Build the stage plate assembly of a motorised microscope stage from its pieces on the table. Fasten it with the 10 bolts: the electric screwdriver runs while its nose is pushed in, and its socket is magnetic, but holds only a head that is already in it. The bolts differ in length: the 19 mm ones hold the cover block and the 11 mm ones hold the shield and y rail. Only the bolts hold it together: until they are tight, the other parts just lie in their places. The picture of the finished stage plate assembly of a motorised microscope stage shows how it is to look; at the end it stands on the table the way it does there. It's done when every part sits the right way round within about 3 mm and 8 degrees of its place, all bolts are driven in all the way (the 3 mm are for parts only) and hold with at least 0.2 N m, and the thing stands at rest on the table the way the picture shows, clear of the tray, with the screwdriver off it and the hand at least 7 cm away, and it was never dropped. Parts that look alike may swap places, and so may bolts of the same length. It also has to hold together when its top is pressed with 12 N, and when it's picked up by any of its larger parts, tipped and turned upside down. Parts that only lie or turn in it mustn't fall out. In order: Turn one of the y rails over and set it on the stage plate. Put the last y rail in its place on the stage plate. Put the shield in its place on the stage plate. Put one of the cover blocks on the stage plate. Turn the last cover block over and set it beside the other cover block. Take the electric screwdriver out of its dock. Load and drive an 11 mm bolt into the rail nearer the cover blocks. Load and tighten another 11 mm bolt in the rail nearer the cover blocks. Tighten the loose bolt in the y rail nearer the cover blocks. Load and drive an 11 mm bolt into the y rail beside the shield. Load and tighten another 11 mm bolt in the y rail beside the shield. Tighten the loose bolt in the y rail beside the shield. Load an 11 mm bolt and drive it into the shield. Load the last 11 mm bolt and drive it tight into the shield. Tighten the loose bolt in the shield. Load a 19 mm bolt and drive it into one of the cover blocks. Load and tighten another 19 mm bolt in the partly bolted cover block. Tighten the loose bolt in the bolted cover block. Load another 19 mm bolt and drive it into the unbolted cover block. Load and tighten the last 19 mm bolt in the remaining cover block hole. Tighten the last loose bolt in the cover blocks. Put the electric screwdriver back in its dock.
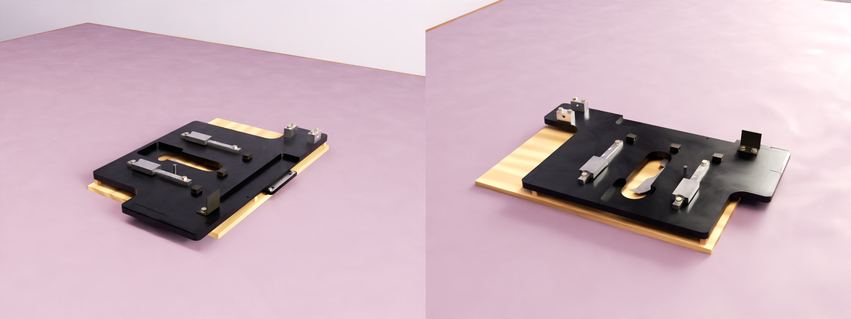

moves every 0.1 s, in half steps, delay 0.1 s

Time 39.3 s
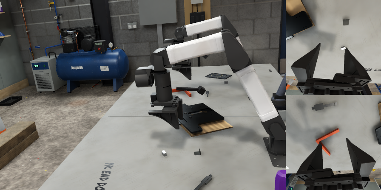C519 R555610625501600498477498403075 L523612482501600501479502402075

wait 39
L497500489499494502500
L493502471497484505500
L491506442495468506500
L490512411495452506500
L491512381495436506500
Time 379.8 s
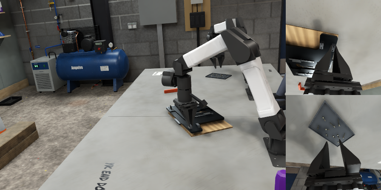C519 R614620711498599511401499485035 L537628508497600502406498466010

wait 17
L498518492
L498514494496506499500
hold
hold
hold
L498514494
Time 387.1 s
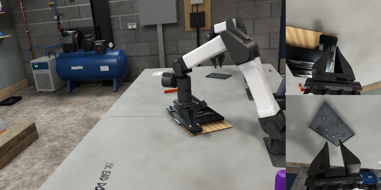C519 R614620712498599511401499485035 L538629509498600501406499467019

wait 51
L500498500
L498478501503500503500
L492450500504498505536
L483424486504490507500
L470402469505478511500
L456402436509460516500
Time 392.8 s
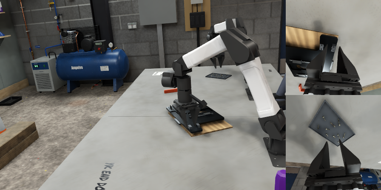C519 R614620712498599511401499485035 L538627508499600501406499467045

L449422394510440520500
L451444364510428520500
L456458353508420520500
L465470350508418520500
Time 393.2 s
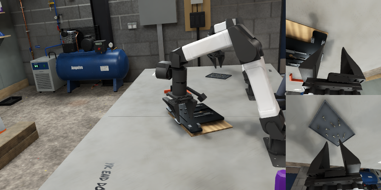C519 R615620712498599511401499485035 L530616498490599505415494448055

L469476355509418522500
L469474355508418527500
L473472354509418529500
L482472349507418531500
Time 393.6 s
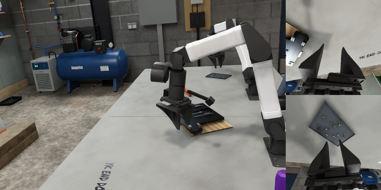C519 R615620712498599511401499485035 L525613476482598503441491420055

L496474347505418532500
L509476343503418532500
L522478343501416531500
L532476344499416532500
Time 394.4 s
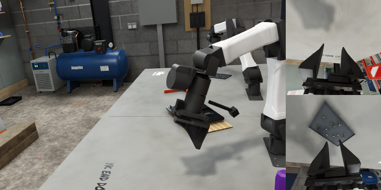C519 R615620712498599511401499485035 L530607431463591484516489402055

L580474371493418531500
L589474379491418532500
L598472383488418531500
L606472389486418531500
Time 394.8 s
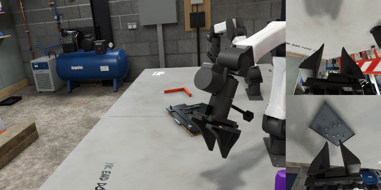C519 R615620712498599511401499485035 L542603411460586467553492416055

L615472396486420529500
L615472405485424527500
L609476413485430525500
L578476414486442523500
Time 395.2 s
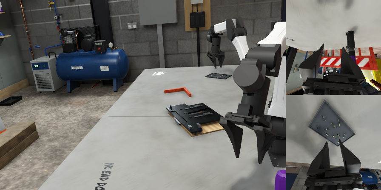C519 R615620712498599511401499485035 L558600396466579449581497442055

L541476408487458519500
L507480412489472514500
L486486419
L474484428
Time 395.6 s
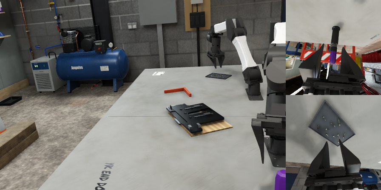C519 R615620712498599511401499485035 L569598386474574439593502462055

L475480445492496507500
L482478460
hold
hold
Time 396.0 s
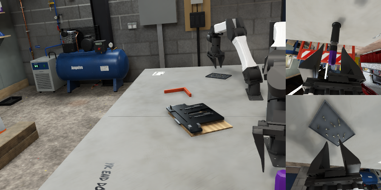C519 R615620712498599511401499485035 L566598379474574438593503464055

hold
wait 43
L494488481493498504500
L491492476488500508500
L488494468480502510500
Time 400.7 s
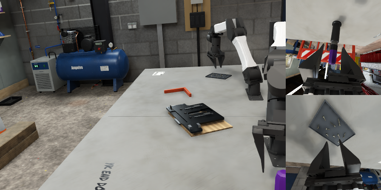C519 R615620712498599511401499485035 L566597378474574438593503464055

L486492454472502512500
L485498444469500516500
L484506434471500513500
L477508423472500512500
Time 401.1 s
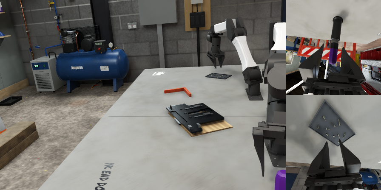C519 R615620712498599511401499485035 L565598375472569433593504464055

L470504415474502512500
L466508414480502508500
L472514427
L478510442
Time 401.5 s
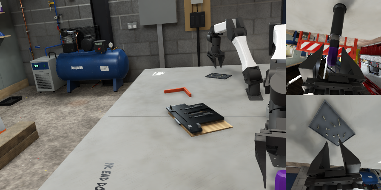C519 R615620712498599511401499485035 L562599366469560426593505465055

L484498453
L486486460
hold
hold
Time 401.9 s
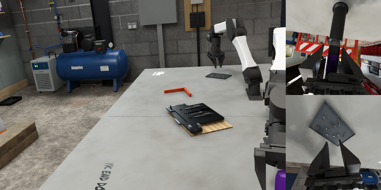C519 R615620712498599511401499485035 L560603361469559426594504465055

hold
L492482480
hold
hold
hold
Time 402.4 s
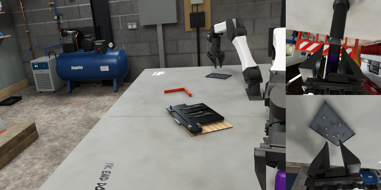C519 R615620712498599511401499485035 L560603360469558425593504465055

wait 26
L493486483492504502460
L493486483492504502460
L493486483492504502460
L491488484495504504490
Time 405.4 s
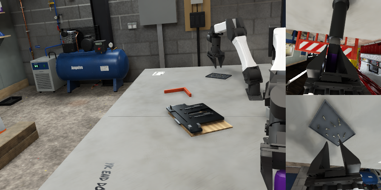C519 R615620712498599511401499485035 L560602359469558424594504465031

L492488486495504504490
L492488486495504504490
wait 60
R503506497495500497500 L489472484491502505500
R496496493494490500500 L485426486483498507500
R493488490494472500475 L484376488478496511500
R497490489498440499500 L486336489476494511500
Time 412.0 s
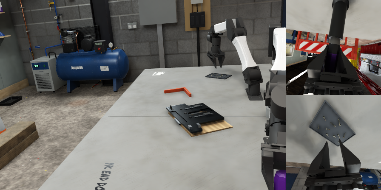C519 R614620711498599511401499484035 L560602360469558424593504465031

R505502488499410496500 L491306490478492511500
R507522483496388493500 L493298490480492510500
R511536480494376493500 L489310499488496508500
R511540486494378495500 L463336515490502509500
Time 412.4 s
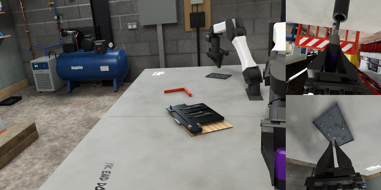C519 R616621710498600507411501455009 L558586359469556423594504466031

R508532500499388498500 L428352532487510512500
R503518510503404503500 L390366552481520520500
R496508516506420505500 L368394573482528522500
R492498515507438504500 L363430585488530522500
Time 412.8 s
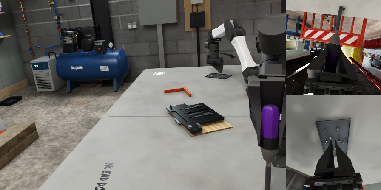C519 R618629707499600499441498420009 L549566363462549422591506460031

R491494513508454506500 L367444592492530521500
L374440596490528524500
L380432601489528526500
L386426605490528528500
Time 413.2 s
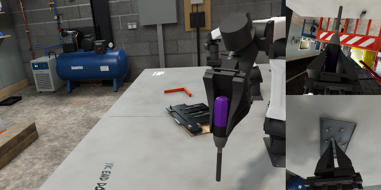C519 R618631707499600498458498409009 L529566377446549431582511444031

L388418607488528531500
R489480505507492504500 L393412610489526533500
L398408612488526535500
L403404615489526539500
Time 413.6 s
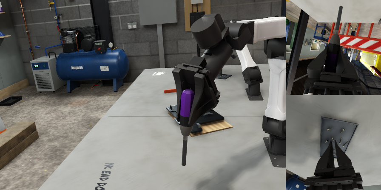C519 R618631708498600499460498408009 L514566395434549443571515431031

L406398618490528543500
L412394625492528544500
L416390632494528543500
L423390640496528543500
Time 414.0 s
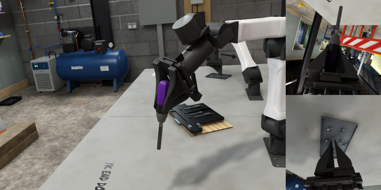C519 R618631708498600499461498408009 L501564413423546455558520421031

L431390644499528544500
L440388648501528546500
L448384647503528545500
L457382649506528546500
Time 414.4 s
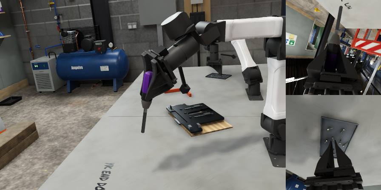C519 R618631708498600499461498408009 L492562435414543471542525413031

L467382654508528546500
L478380657509528545500
L489378656511528545500
L496380654515528543500
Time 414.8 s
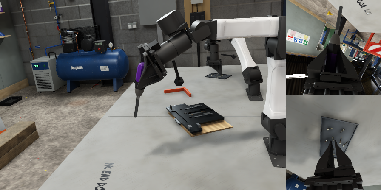C519 R618631708498600499461498408009 L488560459409539487526530408031

L506380651518528545500
L514378650520528544500
L525376651522528544500
L535380650525528541500
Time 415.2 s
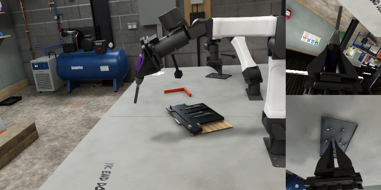C519 R618631708498600499461498408009 L489556482406534505508536407031

L543384650526528538500
L550388644527528536500
L555390640529528533500
L562392636530530531500
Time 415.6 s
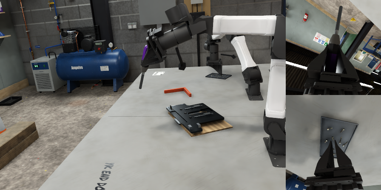C519 R618631708498600499461498408009 L495552504407529523491541409031

L569392632532530530500
L577390631534530529500
L587388628535530527500
L596388624537532526500
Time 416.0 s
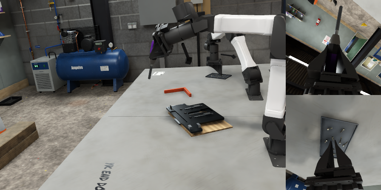C519 R618631708498600499461498408009 L504549525412525540475546415031

L604390617539532524500
L610390607540530521500
L617390603539530519500
L620392600541532517500
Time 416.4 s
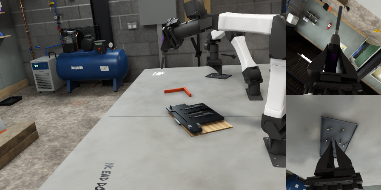C519 R618631708498600499461498408009 L519544543420520557460552425031

L623396595539532513500
L622402586541530511500
L623404576541530511500
L620402566542528508500
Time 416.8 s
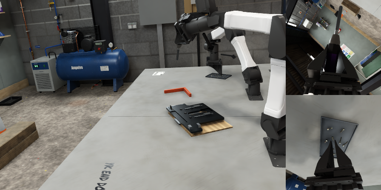C519 R618631708498600499461498408009 L536541558432516571448557437031

L615400555540526509500
L602402540540522507500
L588402528537518506500
L571404514537514506500
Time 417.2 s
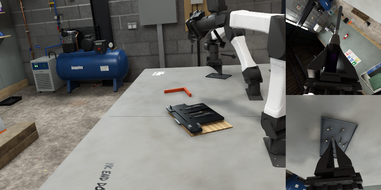C519 R618631708498600499461498408009 L553539569443512581440561449031

L556408504535510504500
L541410498
L532412495533502505500
hold
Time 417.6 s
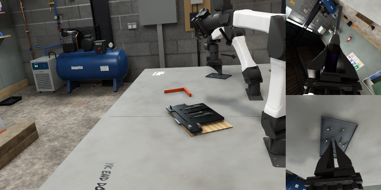C519 R618631708498600499461498408009 L560537572449511585437563454031

hold
hold
hold
hold
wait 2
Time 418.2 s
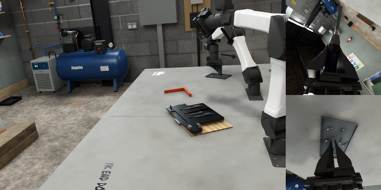C519 R618631708498600499461498408009 L562537573449510586438564455031

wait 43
R495490504505496503500
R498512499500496500500
R503532495496496495500
R503538495
R501538496
hold
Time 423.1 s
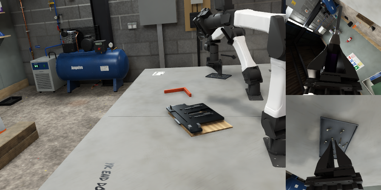C519 R618632707499600498461498408009 L562537573449510586438564455031

R500530500
R500530500
hold
hold
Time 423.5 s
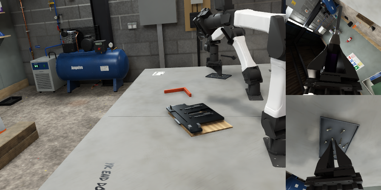C519 R618633708499600499461498408009 L562537573449510586438564455031

hold
hold
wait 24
R503526495494498495500
R503526495493500498500
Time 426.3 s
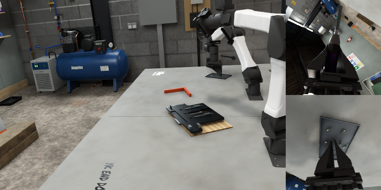C519 R618633708499600499461498408009 L562537573449510586438564455031

R502530493
R502530493491500498497
R502528493
R502526493493500498497
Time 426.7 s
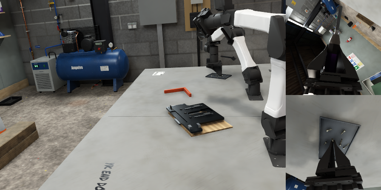C519 R618634708499600498461498408003 L562537573449510586438564455031

hold
hold
hold
R502526491491500498505
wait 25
L504418486530498508500
hold
hold
hold
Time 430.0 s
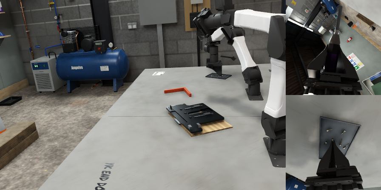C519 R618634708499600498461498408002 L562537573449510586437564456031

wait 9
R499504496496498499500 L505424494528498508500
R497460503502498501500 L505432515526498511500
R485422498506504505500 L506454540522496512500
R466396483507512510500 L507490565516496512500
R441390463505524517500 L506520582511496509500
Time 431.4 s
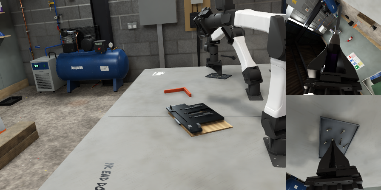C519 R618632708499600498461497408002 L563536574449508586437564456031

R415400434503538522500 L504532582509496503500
R395416406495548526500 L501524566513494502500
R382432387490556530500 L500504548
R383444368482560530500 L500480534524494503500
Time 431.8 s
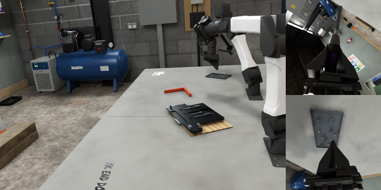C519 R608620702491600502450497413002 L565548585450514585437562453031

R389446362475564528500 L499462525
R393442367473566529500 L498454520
R398436370473566527500
R401436367468568526500
